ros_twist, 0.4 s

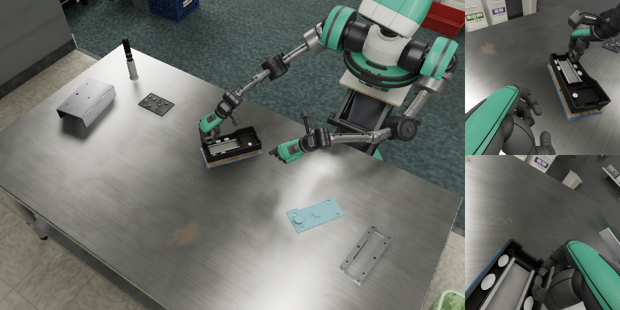R 644 -457 66, 1 0 -100, 79 -61 1, 7, tips 15 32 124, 15 63 125, 6 44 68, -10 41 61, -22 40 55. L 564 -168 123, -43 -43 -79, -82 55 15, 16, tips 17 -25 107, 17 -69 108, 6 -43 74, -9 -40 66, -22 -39 60. Base. Camera 1529 248 1349, -53 -35 -77, -55 83 -1

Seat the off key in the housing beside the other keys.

right_twist: {linear: {x: -0.001, y: 0.001, z: 0.001}, angular: {x: 0.00, y: 0.00, z: -0.20}}
right_gripper: {position: 0.003}
right_thumb: {thumb_x: 0.000, thumb_y: 0.000, thumb_z: 0.000}
right_index: {index_x: 0.000, index_y: 0.000, index_z: 0.000}
right_middle: {middle_x: 0.000, middle_y: 0.000, middle_z: 0.000}
right_ring: {ring_x: 0.000, ring_y: 0.000, ring_z: 0.000}
right_little: {little_x: 0.000, little_y: 0.000, little_z: 0.000}
left_twist: {linear: {x: 0.000, y: 0.000, z: 0.000}, angular: {x: 0.00, y: 0.00, z: 0.00}}
left_gripper: {position: 0.016}
left_thumb: {thumb_x: 0.000, thumb_y: 0.000, thumb_z: 0.000}
left_index: {index_x: 0.000, index_y: 0.000, index_z: 0.000}
left_middle: {middle_x: 0.000, middle_y: 0.000, middle_z: 0.000}
left_ring: {ring_x: 0.000, ring_y: 0.000, ring_z: 0.000}
left_little: {little_x: 0.000, little_y: 0.000, little_z: 0.000}
cmd_vel: {linear: {x: 0.000, y: 0.000}, angular: {z: 0.000}}
